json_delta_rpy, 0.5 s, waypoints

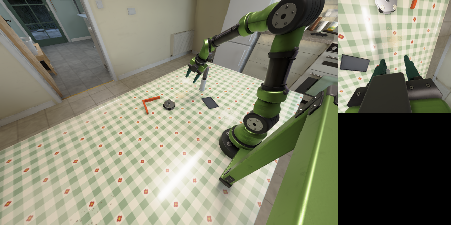R 426 -120 168, 33 0 -94, 93 15 33, 51. Camera 38 445 547, 50 -47 -73, -69 -73 0

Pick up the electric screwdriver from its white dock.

{"arm": {"position": {"x": 2.6, "y": -141.4, "z": 63.4}, "rotation": {"roll": 19.4, "pitch": 17.8, "yaw": -20.7}}}
